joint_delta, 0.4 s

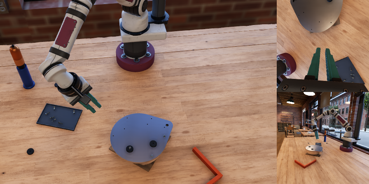R joints 35 42 82 -12 89 84, 358 -177 139, -12 37 -92, 46 -80 -39, 14. Camera 985 -111 954, -64 8 -77, 12 99 0

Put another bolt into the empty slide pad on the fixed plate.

R542456608430325781500
